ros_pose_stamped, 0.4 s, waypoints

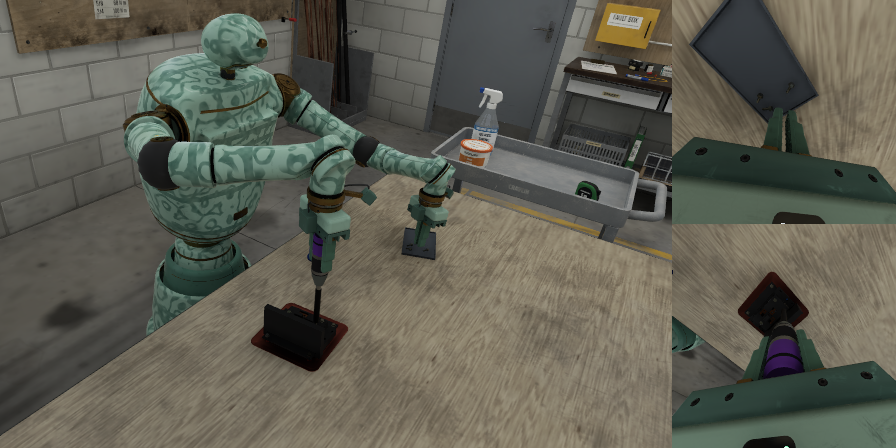R 607 -271 225, 0 0 -100, 90 -44 0, 35. L 636 209 45, -3 -7 -100, 89 -45 1, 7. Base. Camera 1030 -970 784, -43 75 -50, 84 53 9
right_pose: {position: {x: 0.6071, y: -0.2706, z: 0.2245}, orientation: {x: 0.850, y: 0.527, z: 0.002, w: 0.000}}
right_gripper: {position: 0.0349}
left_pose: {position: {x: 0.6362, y: 0.2090, z: 0.0448}, orientation: {x: 0.851, y: 0.524, z: -0.032, w: 0.024}}
left_gripper: {position: 0.0066}
base: {forward: 0.0000, left: 0.0000, turn_left: 0.000}

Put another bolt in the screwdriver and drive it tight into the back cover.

right_pose: {position: {x: 0.6071, y: -0.2706, z: 0.2205}, orientation: {x: 0.850, y: 0.527, z: 0.000, w: -0.004}}
right_gripper: {position: 0.0249}
left_pose: {position: {x: 0.6444, y: 0.2261, z: 0.0428}, orientation: {x: 0.898, y: 0.440, z: -0.002, w: -0.002}}
left_gripper: {position: 0.0083}
